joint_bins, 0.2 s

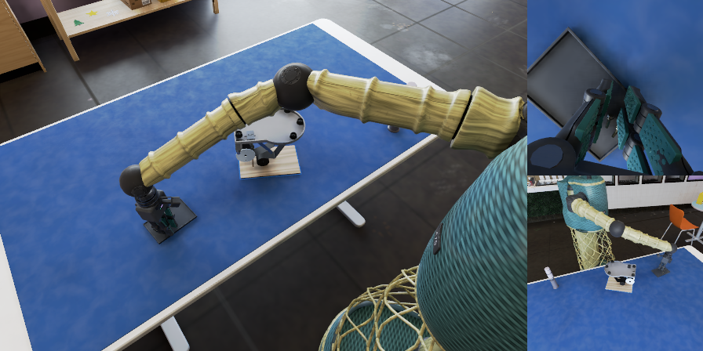R joints 85 8 64 56 -73 -72 -141, 882 35 27, -14 -1 -99, -11 99 0, 18. Torso joints 718. Base. Camera 395 410 981, 23 -57 -79, -92 -38 0

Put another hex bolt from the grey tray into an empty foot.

128 128 128 128 128 129 129 42 128 128 128 128
